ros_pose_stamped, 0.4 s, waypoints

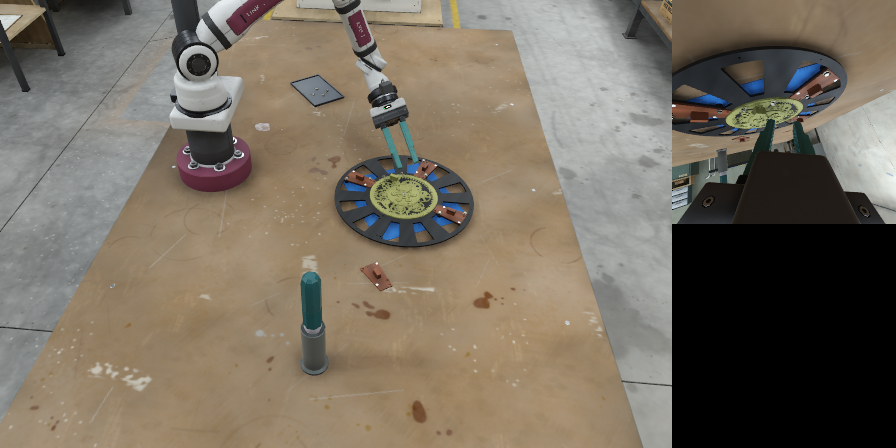R 448 5 816, 40 -69 -60, 92 25 31, 26. Camera 385 -996 1563, -7 72 -69, 100 10 0
pose: {position: {x: 0.4483, y: 0.0054, z: 0.8159}, orientation: {x: 0.594, y: 0.671, z: -0.142, w: 0.421}}
gripper: {position: 0.0262}

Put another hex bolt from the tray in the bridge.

pose: {position: {x: 0.4582, y: -0.0040, z: 0.8182}, orientation: {x: 0.791, y: 0.544, z: -0.021, w: 0.279}}
